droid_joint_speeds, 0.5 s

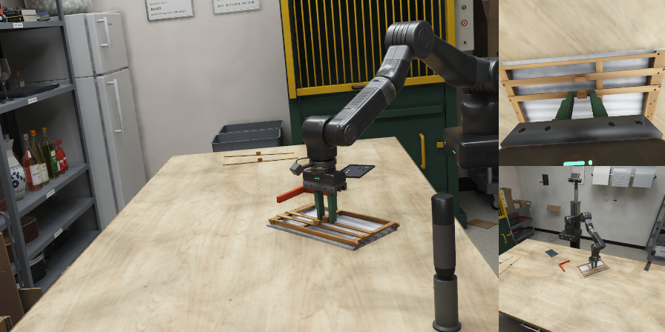R joints -48 76 38 0 65 2, 591 492 797, 1 2 -100, 71 -70 -1, 30. Torso joints 479. Base. Camera 593 1990 1312, 12 -96 -24, -99 -10 -11

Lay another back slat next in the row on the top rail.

[0.05, -0.15, 0.13, -0.02, 0.00, 0.00, 0.72, 0.000, 0.000, 0.000, 0.000]
